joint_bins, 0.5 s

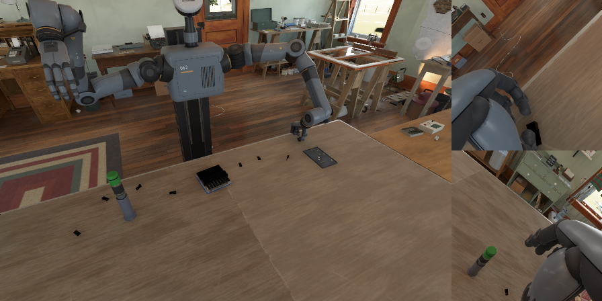R joints 3 75 55 120 88 -114 19, 375 -475 467, 0 0 -100, 100 0 0, 96, tips 17 -13 122, 29 106 123, 6 107 125, -18 107 121. L joints 76 83 -122 79 -70 80 -9, 364 490 12, -1 -1 -100, 99 -14 0, 9, tips 17 -28 108, 25 -64 109, 6 -44 75, -13 -40 67. Torso joints 623. Base. Camera 1181 -288 722, -74 30 -60, 38 92 -2

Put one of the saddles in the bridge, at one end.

128 128 128 128 128 128 128 255 128 128 128 128 128 128 128 128 128 128 128 128 126 126 128 126 129 126 128 23 128 128 128 128 128 128 128 128 128 128 128 128 128 128 128 128
